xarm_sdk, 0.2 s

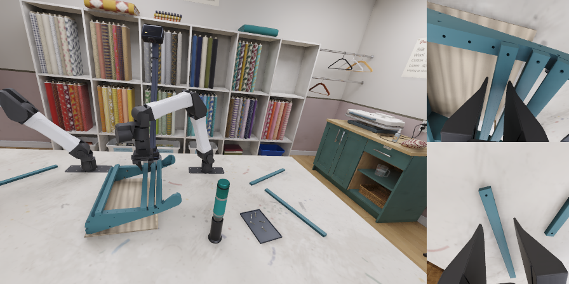R 159 -726 58, 15 1 -99, 25 97 5, 44. L 210 -4 98, 13 6 -99, -13 99 4, 28. Camera 990 135 556, -91 18 -37, 15 98 11
right.set_servo_cartesian([158.9, -726.1, 58.3, 177.0, 8.0, 164.9])
right.set_gripper_position(498)
left.set_servo_cartesian([209.6, -4.0, 97.9, 177.6, 7.7, -172.8])
left.set_gripper_position(315)

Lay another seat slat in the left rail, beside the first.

right.set_servo_cartesian([158.9, -726.1, 58.3, 176.9, 8.0, 164.8])
left.set_gripper_position(281)
